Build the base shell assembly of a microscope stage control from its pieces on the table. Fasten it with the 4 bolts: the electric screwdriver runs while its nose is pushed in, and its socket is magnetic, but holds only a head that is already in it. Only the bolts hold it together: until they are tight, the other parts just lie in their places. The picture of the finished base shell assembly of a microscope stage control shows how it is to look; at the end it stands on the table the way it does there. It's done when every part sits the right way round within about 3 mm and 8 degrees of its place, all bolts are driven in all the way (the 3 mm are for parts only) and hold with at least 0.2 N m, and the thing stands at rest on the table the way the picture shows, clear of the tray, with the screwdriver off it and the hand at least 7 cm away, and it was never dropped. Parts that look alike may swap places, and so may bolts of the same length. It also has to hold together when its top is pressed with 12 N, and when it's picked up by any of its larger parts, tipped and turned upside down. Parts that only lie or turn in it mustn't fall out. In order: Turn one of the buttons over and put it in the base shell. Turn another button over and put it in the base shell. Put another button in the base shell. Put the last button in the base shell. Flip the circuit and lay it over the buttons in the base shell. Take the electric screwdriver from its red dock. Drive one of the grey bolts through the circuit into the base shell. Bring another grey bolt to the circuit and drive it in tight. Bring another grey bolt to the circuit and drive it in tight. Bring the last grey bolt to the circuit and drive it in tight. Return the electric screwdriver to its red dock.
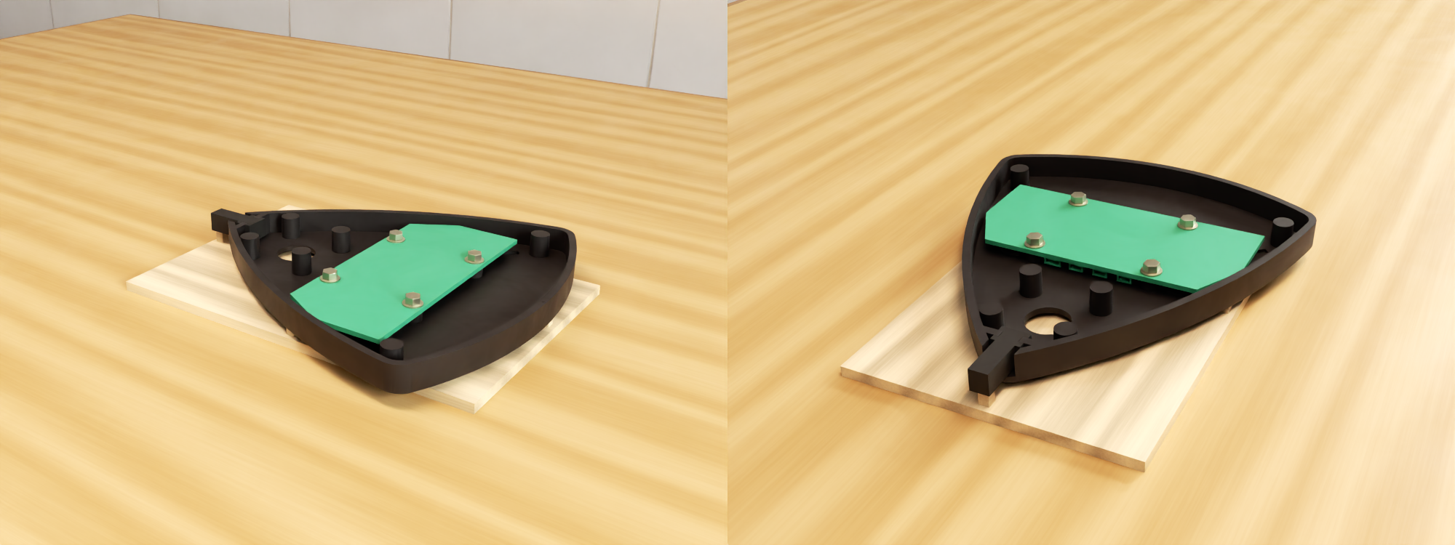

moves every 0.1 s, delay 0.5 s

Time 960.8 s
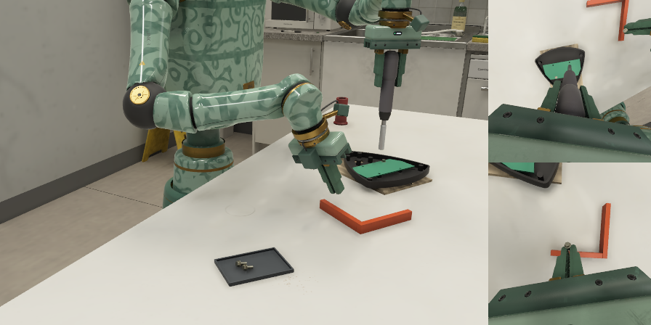C519 R551600488547587514566476429004e454556491 L581552530500600505401500489035e574516598

R527498539515503492500
R524502532511503494500
R520508523507502496500
R516509514
R511507508
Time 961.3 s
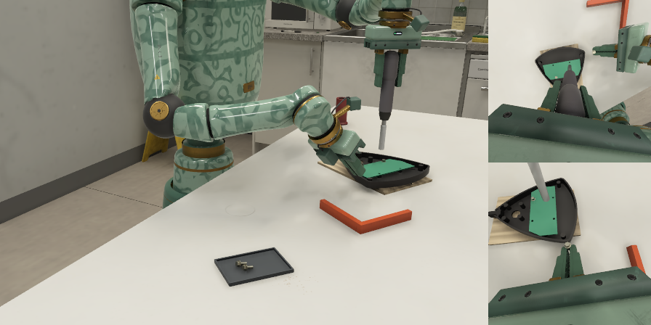C519 R568599514564569533554489417004e462564505 L581552530500600505401500489035e574516598

R505504504
hold
R500500500500500500500
hold
hold
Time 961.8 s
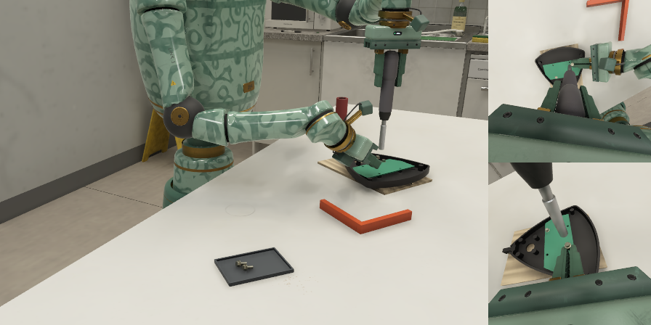C519 R580602527570559540551498414004e470566514 L581552530500600505401500489035e574516598

R499500500
hold
hold
hold
hold
hold
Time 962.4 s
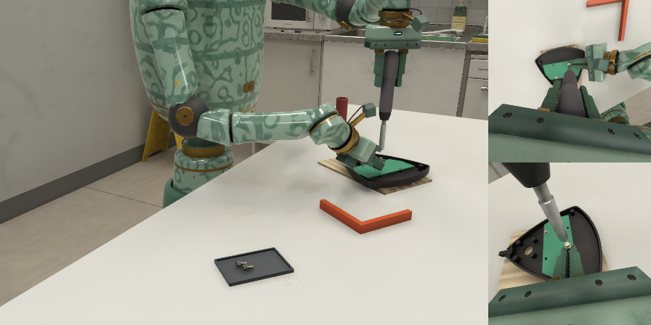C519 R581603528570559540551498414004e471566514 L581552530500600505401500489035e574516598

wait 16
L499501500
L499504500
L500507501
L501508501
L501507501
R499498500 L500504501
hold
hold
hold
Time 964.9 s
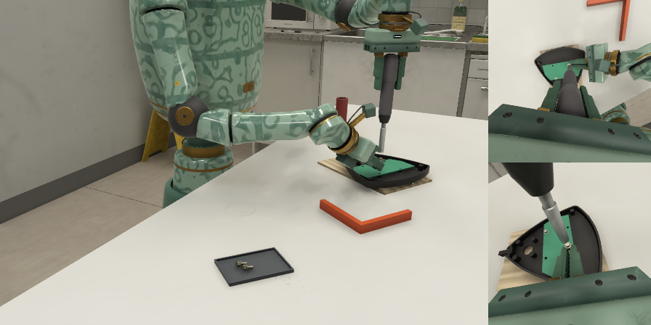C519 R581603528570559540551498414004e470566514 L581554530500600505401500490035e573517598

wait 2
L499500500
L499501500
L499502500
R500499501 L500502500
L500502500500493500500
L499501500500483500500
